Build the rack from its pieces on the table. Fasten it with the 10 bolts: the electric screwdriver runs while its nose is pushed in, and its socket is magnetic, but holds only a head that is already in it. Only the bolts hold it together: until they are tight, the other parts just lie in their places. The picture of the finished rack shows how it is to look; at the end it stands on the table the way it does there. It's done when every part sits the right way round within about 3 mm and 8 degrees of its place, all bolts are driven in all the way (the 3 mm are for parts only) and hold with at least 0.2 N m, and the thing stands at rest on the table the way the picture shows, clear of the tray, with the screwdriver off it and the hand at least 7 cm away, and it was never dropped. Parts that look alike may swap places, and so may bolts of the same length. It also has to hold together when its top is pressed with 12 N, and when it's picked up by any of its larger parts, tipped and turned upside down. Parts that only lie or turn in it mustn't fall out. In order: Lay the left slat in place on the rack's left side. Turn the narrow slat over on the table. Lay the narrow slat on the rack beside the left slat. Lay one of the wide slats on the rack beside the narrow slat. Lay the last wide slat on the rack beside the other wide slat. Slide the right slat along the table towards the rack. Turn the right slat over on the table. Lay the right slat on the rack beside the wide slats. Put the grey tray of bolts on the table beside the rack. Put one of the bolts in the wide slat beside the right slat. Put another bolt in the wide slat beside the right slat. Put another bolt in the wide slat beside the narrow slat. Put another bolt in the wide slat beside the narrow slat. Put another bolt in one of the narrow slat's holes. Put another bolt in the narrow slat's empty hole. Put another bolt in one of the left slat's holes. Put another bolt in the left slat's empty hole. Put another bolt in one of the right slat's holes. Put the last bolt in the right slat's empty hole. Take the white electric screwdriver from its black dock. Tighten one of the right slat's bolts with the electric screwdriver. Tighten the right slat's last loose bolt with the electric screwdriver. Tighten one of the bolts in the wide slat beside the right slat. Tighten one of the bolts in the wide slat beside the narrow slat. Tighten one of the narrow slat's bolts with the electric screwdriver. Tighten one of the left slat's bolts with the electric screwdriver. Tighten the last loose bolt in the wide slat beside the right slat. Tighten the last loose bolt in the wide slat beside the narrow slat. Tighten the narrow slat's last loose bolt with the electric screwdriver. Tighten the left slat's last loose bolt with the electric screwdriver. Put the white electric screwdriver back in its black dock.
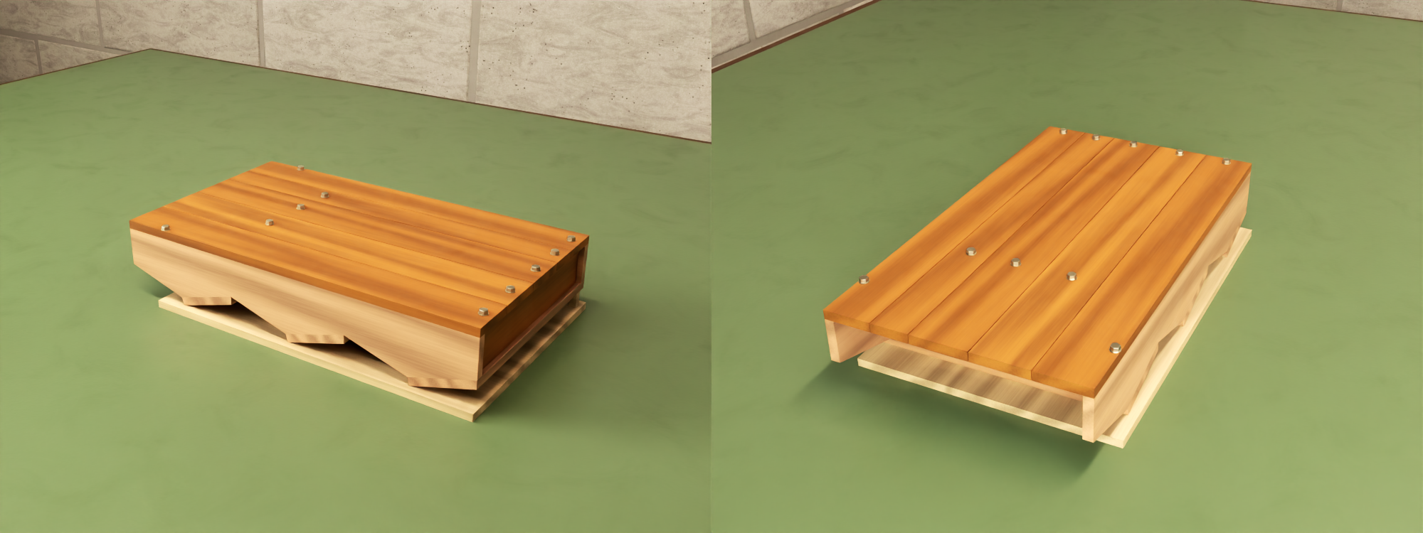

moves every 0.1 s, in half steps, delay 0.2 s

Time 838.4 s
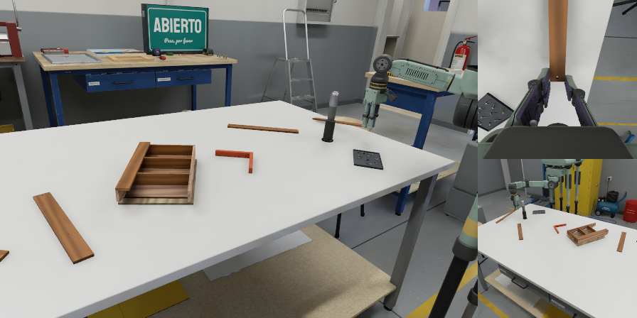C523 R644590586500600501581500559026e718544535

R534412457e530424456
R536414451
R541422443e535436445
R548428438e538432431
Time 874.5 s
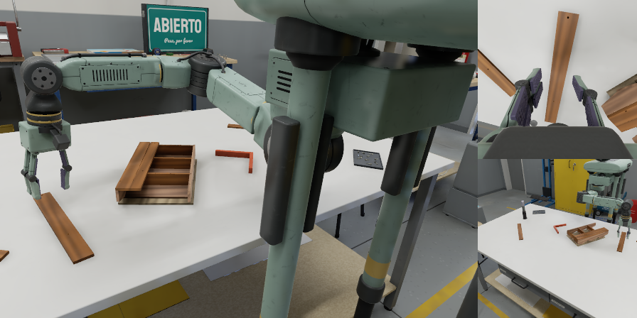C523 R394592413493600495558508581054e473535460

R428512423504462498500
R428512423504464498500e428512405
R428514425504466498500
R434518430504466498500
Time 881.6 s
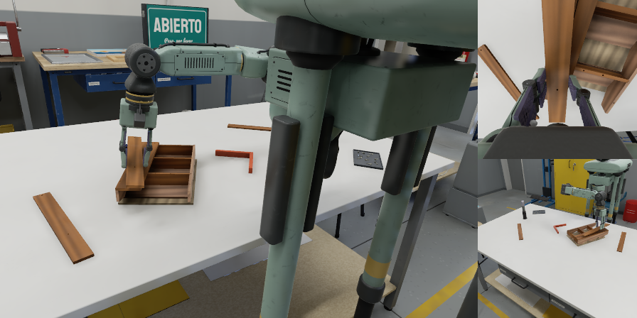C523 R444584450486599498597514519038e536528480

R532526527498518500500
R513528511
R502518502
hold
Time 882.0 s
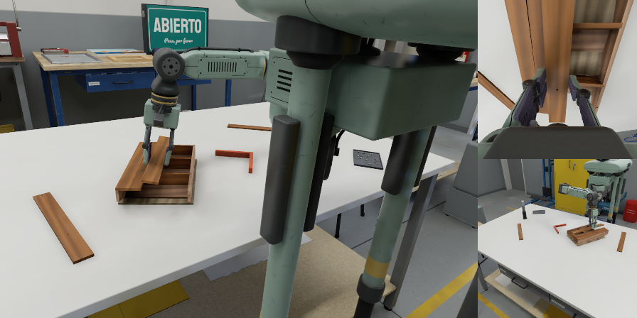C523 R450589455486599499599514508038e546531480

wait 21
R500502500
R500504500
R500506500
R500506500
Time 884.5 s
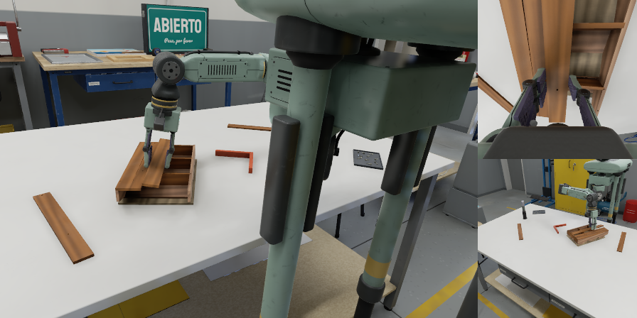C523 R450590455486599499599514508038e546532480

R500506500
R500506500
hold
hold
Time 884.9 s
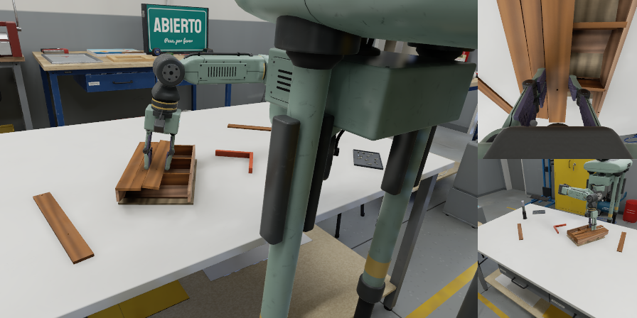C523 R450591455486599499599514508038e546532480

hold
hold
Re495548510
hold
R500502500
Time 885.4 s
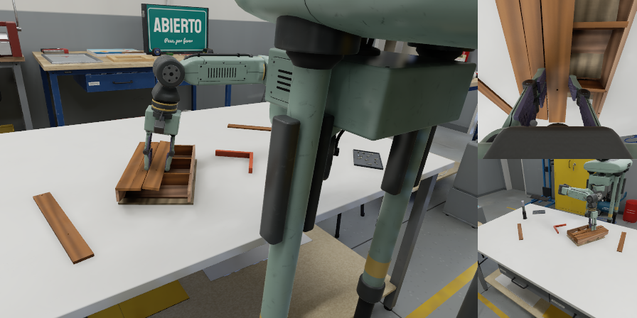C523 R450591455486599499599514508038e546536481

R502500500502500500500
hold
R500500500
hold
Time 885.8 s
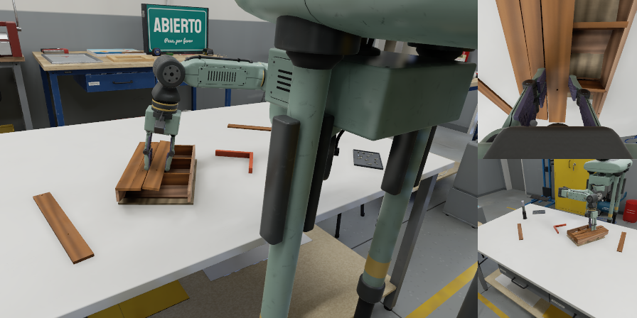C523 R450591455485599499599515508038e546538481

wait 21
R500500500500500500514
R500500500500500500508
hold
hold
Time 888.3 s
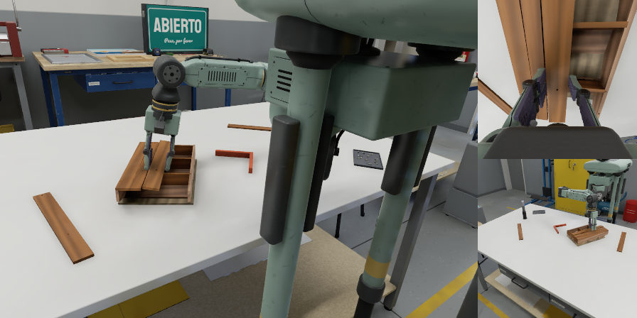C523 R450591455485599499599515508041e545538481

R500498500
R498486498
R493476493500498500500
R474474476500490498500
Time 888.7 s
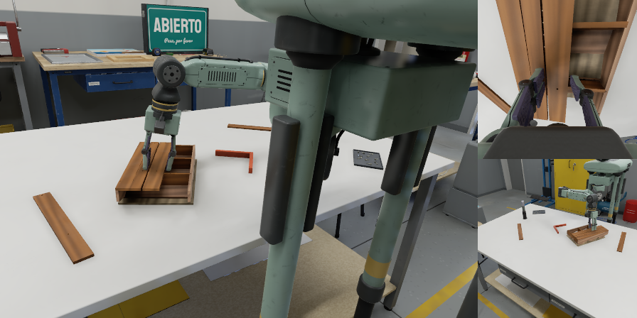C523 R450591455485599499599515508046e545538481

R452482456502482496508
R433492436503474494500e398478501
R426498429503472492500
R424500423503468492500
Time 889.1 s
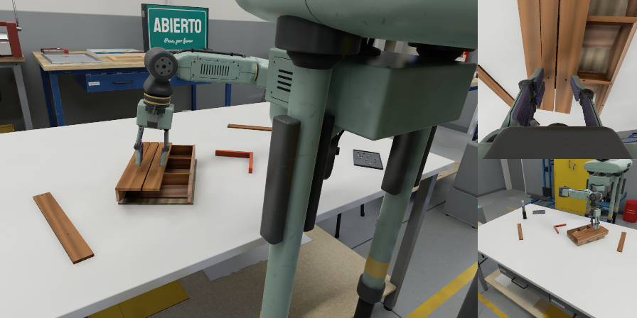C523 R443586448487599499598513517052e532534482

R426504425503470494500
R428504425502470496500e392494473
R430504428503470494500
R428506425503470494500
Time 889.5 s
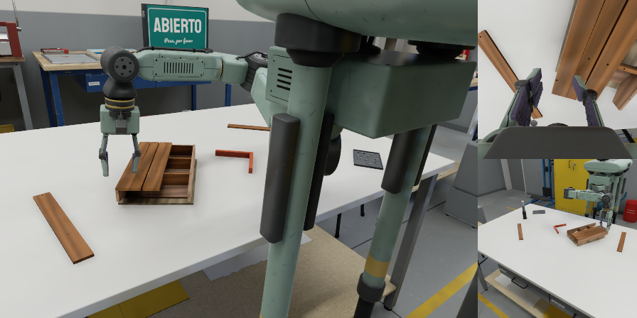C523 R426587431494600499591506541054e507533478

R426512427503470494500e400502453
R431528434503468494500
R441542443502470496500
R457556458500482498500
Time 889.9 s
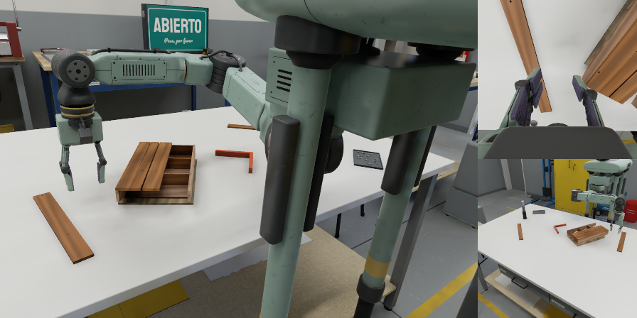C523 R412589417499600499581501558054e485533468

R472564473e467528483
R487554489
R497540494500500502500
R500522498
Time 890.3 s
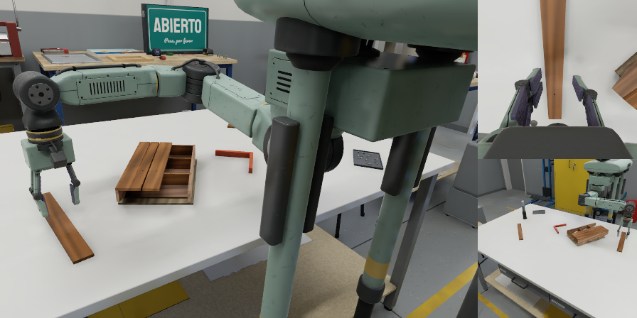C523 R404601409501600500575499567054e476539463

hold
hold
hold
hold
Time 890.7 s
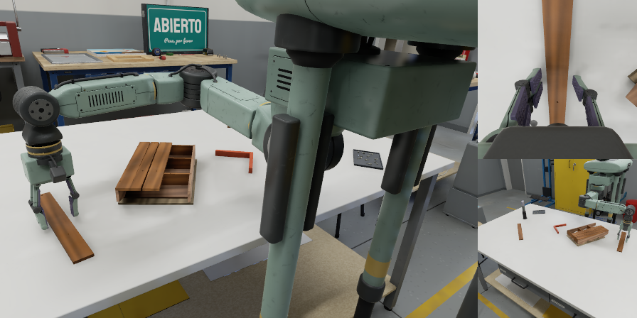C523 R404604409500600500574500567054e476541463

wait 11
R500502500
R498506500
R498510500
R498510500
R500508500
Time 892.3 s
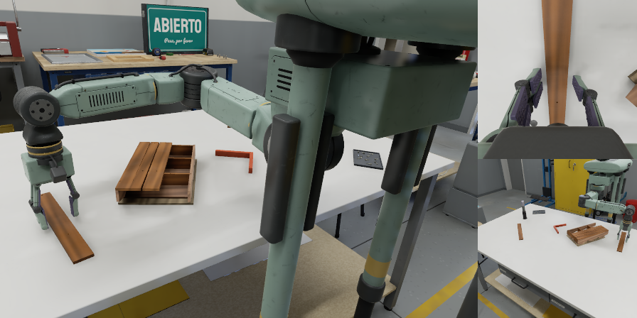C523 R404605409500600500575500567054e476541463

hold
hold
R500500500500500500471
hold
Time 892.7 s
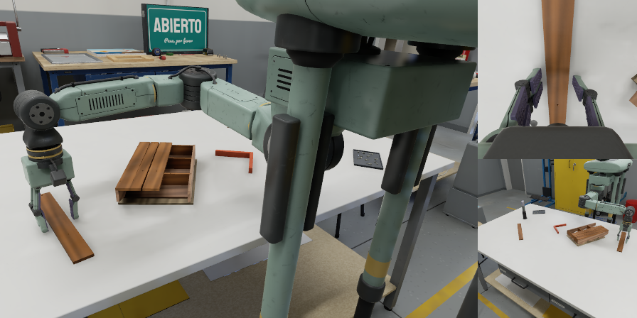C523 R404606409500600500575500567054e476542463

hold
hold
hold
hold
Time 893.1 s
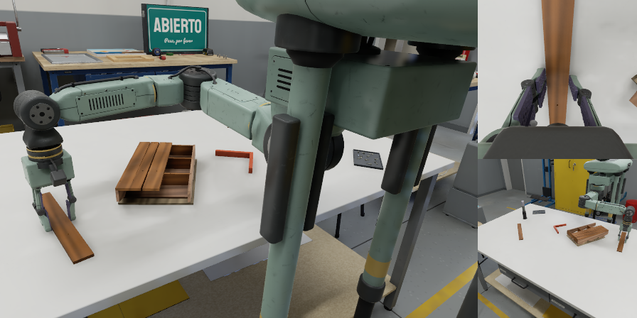C523 R404606409500600500574500567039e476542463

hold
hold
hold
hold
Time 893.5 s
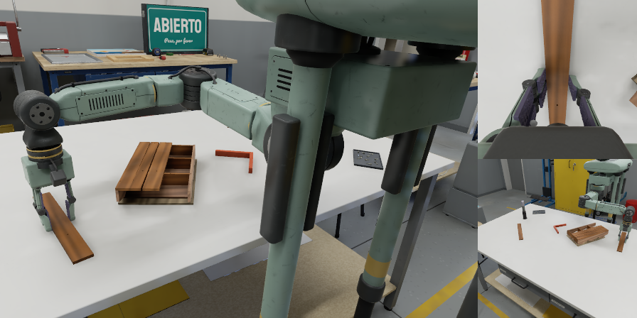C523 R404606409500600500574500567038e476542463

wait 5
R500498500
R498488500
R498474500
R498456498
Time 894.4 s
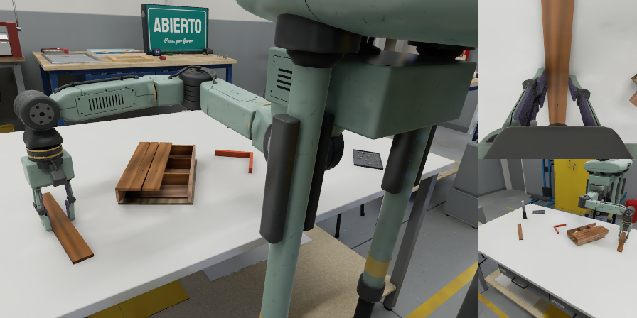C523 R404606409500600500574500567038e476541463

R500442498e502468496
R502436500
R502434502
R500438500
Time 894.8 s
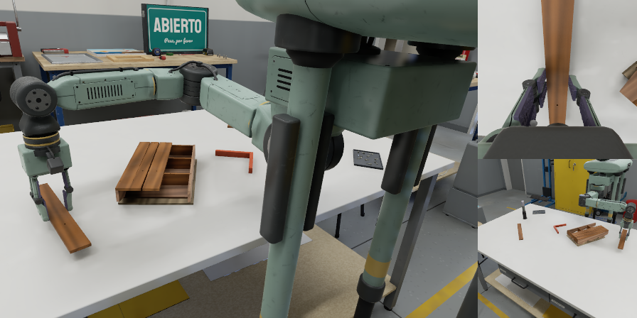C523 R404596409500600500574500567038e476536463

R500442500e503468492
R500454500
R500466500
R498482500
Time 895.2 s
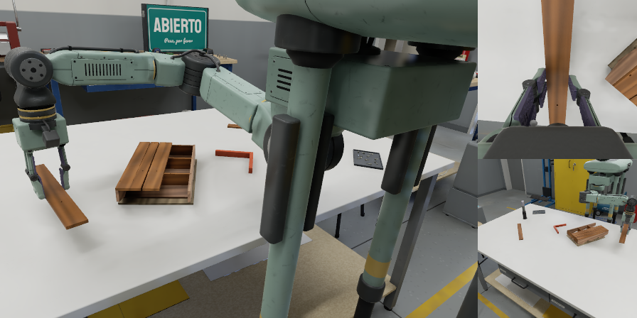C523 R404584409500600500574500567038e477530461

R500494500
hold
R500500500
hold
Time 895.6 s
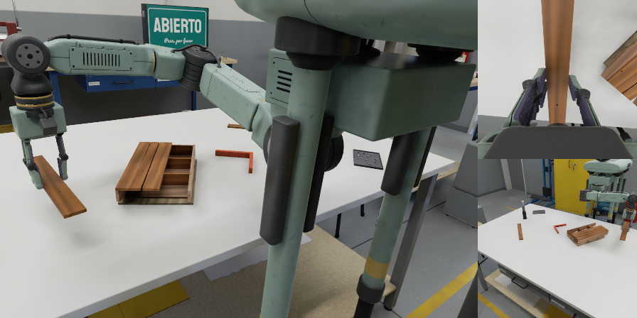C523 R404580409500600500575500567038e477529461

hold
B500496500
B500489500
B500481500
B500474500
B500468500
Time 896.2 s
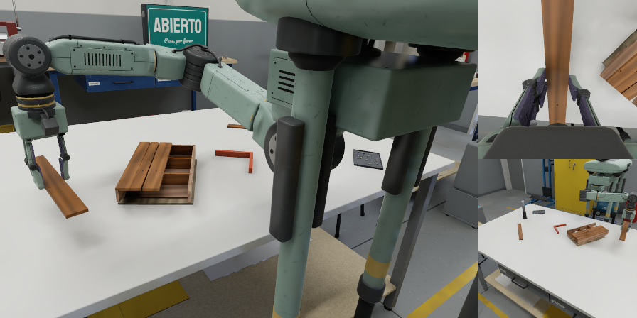C523 R406580410501600500574499567038e480529463

B500463500
B500461500
B500459500
B500460500
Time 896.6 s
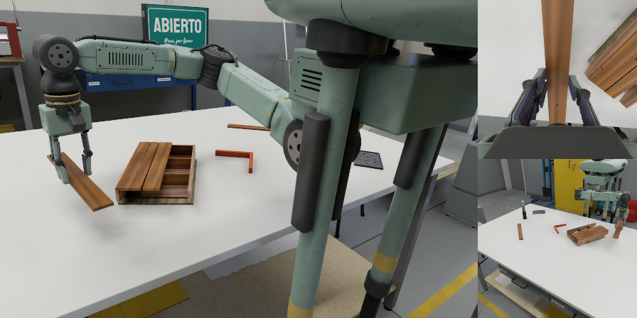C523 R417580418500600500575500567038e492529471

B500461500
B500464501
B500469501
B500475500
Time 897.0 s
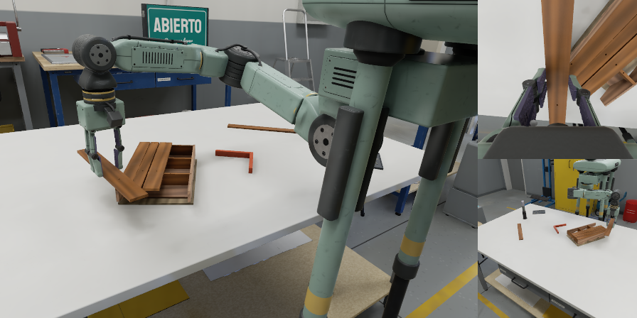C523 R432580428500600500574500567038e506529481

B500481500
B500489500
hold
hold
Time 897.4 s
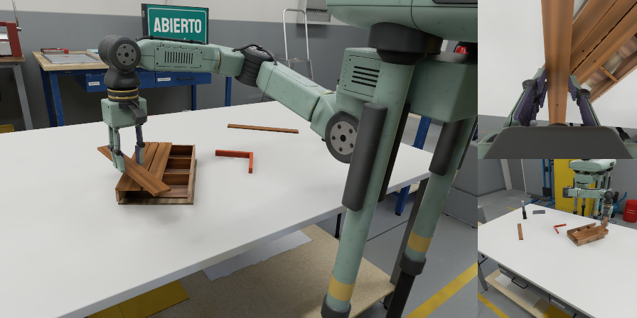C523 R440580433500600500574500567038e513529485

hold
hold
hold
hold
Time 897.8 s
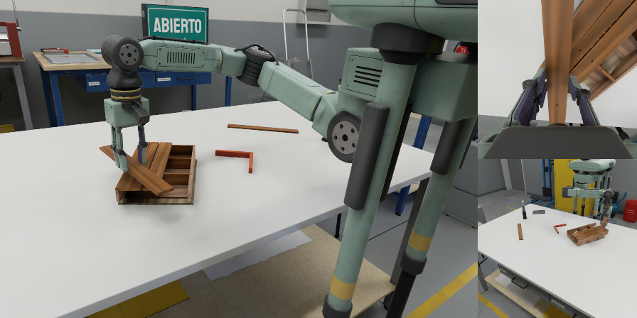C523 R440580433500600500574500567038e513529485

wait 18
R500498500
R502488502
R504476504500502500500
R510478521500512502500
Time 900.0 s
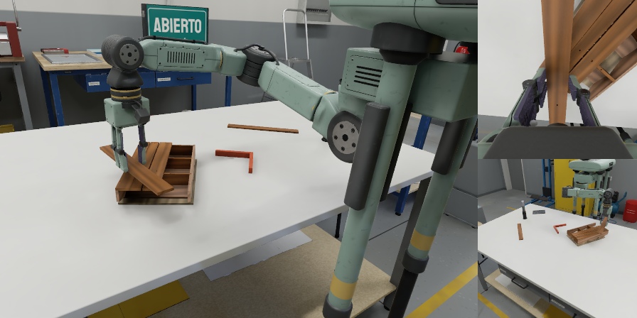C523 R440579433500600500574500567038e513529485

R521488538498524504500
R531502555497532506500
R541510564497536506500e570502546
R542516566497536506500
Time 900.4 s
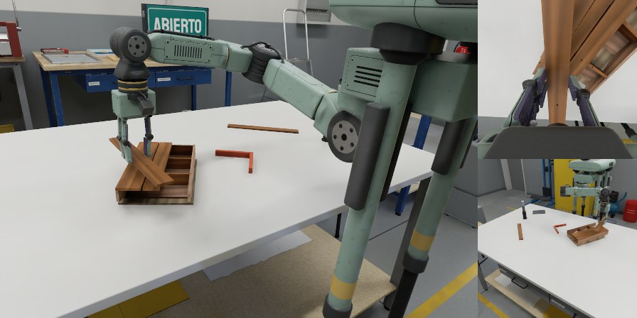C523 R444577440498600499583502555038e520528490

R541518564495536506500
R540520566495536506500e575508535
R539520564497534506500
R537526561498536504500
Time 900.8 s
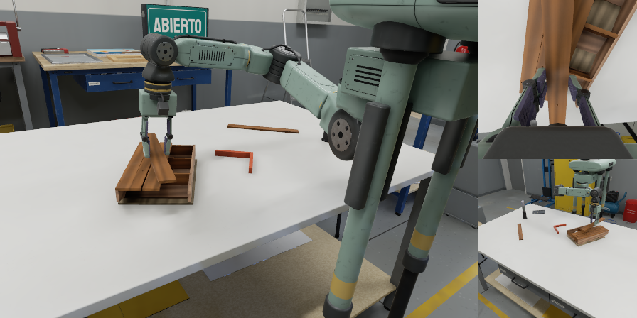C523 R453580454492600498595508531038e536530499

R531532555498534504500
R521534538500522504500
R509530517500508502500
R502520504
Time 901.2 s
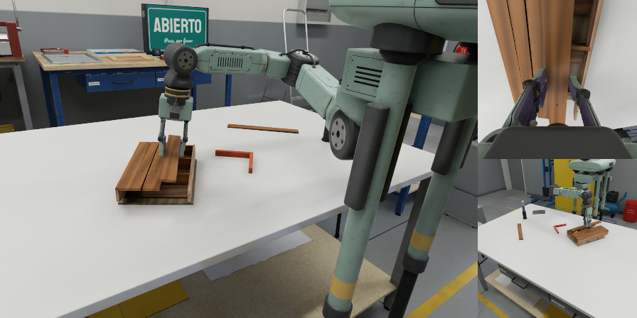C523 R459587465488599498599512509038e548533504

R500508500
hold
hold
hold
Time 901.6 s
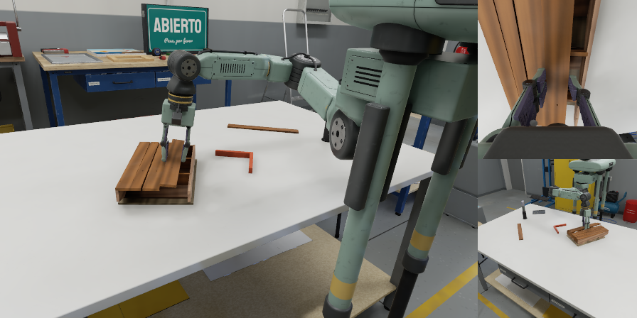C523 R459589466488599498599512509038e549534504

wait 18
R500502500
R502504500
R502506500
R500506500
R500506500
R500506500
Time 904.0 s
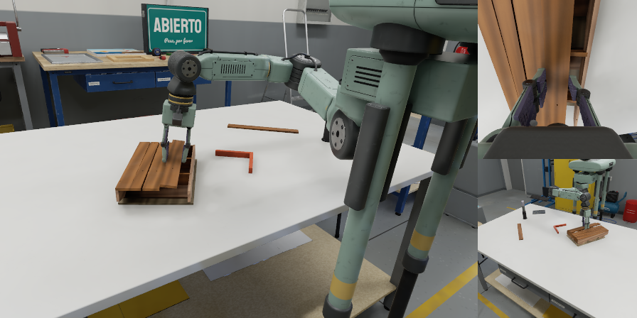C523 R460590466488599498599512509038e549535504

hold
hold
hold
hold
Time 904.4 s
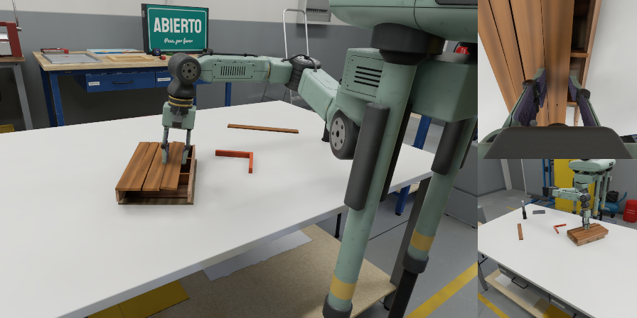C523 R460591466488599498599512509038e549535504

Re494550505
hold
hold
hold
hold
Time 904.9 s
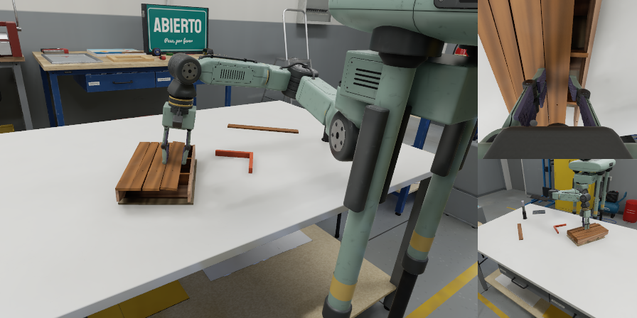C523 R460591466488599498599512509038e548542505

hold
hold
R500500500
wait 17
R500500500500500500514
R500500500500500500508
hold
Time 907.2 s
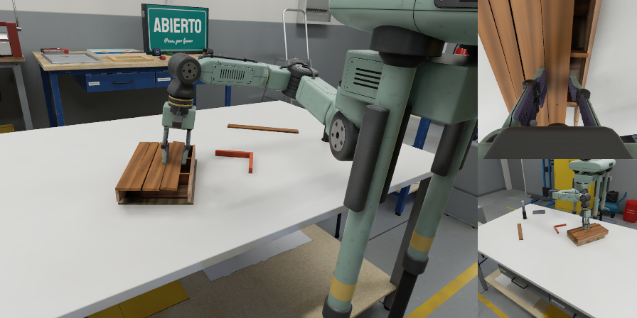C523 R460591466488599498599512509038e548542505

hold
hold
hold
hold
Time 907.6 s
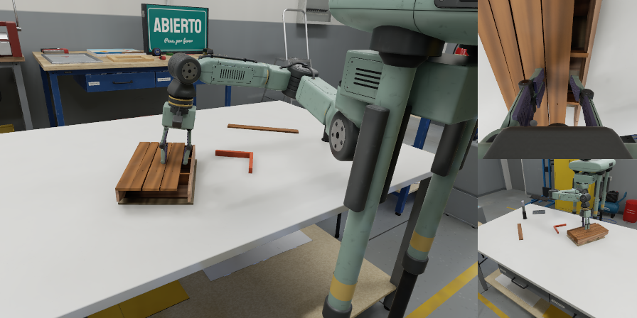C523 R460591466488599498599512509046e548542505

hold
hold
Re494536503
hold
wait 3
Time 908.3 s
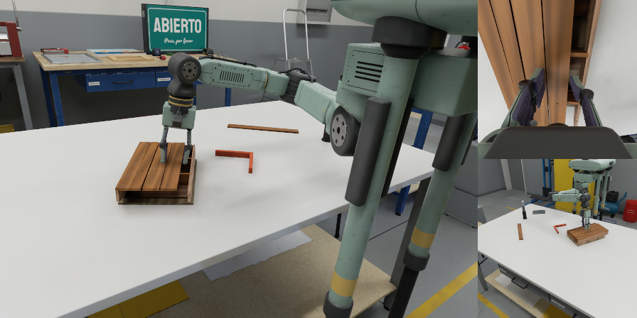C523 R460591466488599498599512509046e547546505

hold
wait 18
R500500500500500500484
hold
hold
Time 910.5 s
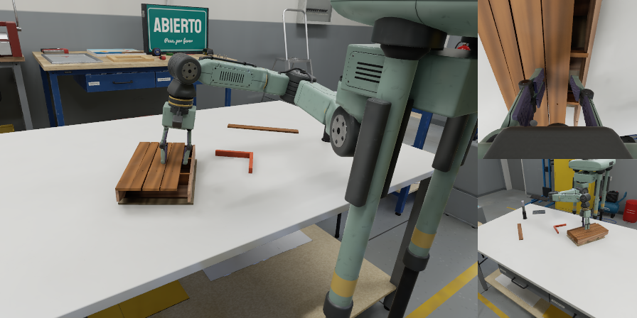C523 R460591466488599498599512509045e547546505

hold
R500500500500500500517
hold
hold
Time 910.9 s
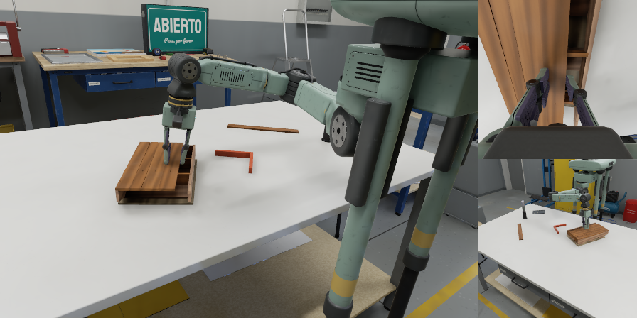C523 R460591466488599498599512509034e547546505

hold
hold
hold
hold
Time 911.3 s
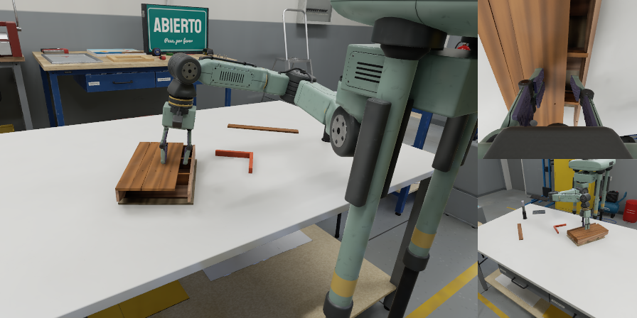C523 R460591466488599498599512509047e547546505

hold
hold
Re484568497
hold
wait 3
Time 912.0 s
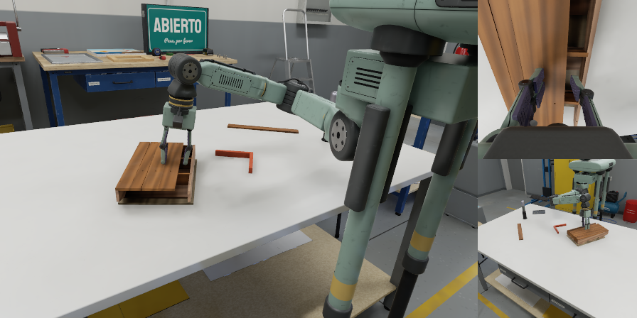C523 R460591466488599498599512508046e545555505

hold
hold
hold
hold
